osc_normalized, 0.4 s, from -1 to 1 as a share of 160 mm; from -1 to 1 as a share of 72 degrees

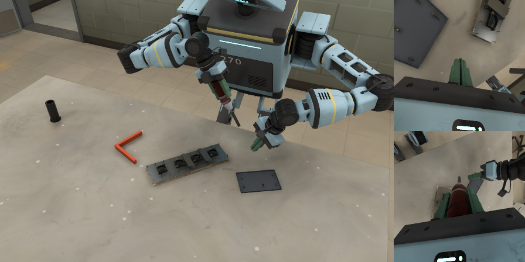R 381 16 243, 0 50 -86, 16 85 50, 36. L 422 169 74, 1 -42 -91, -56 -75 34, 2. Base. Camera 1352 357 921, -70 -32 -64, -42 91 0

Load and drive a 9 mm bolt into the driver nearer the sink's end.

[0.000, 0.000, 0.000, 0.000, 0.000, 0.000, 0.51, -0.177, -0.125, 0.044, -0.158, -0.224, -0.366, 1.00, 0.000, 0.000, 0.000]
